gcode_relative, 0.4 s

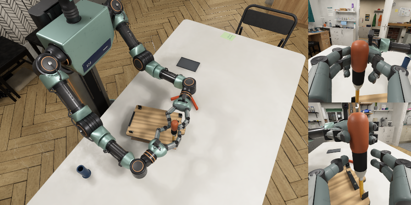R 654 -139 213, 19 98 -2, 98 -19 1, 44, tips 0 -31 145, 12 30 147, -12 30 147. L 654 -128 259, 15 -99 0, -99 -15 0, 27, tips 0 22 145, 12 -22 146, -12 -22 146. Base. Camera 829 -524 1088, -32 46 -83, 86 51 -5

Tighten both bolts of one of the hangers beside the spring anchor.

T1 G91 G1 X-0.5 Y0.4 Z4.1
T2 G91 G1 X0.0 Y0.5 Z4.2 A0.0 B0.0 C0.0 S12.5
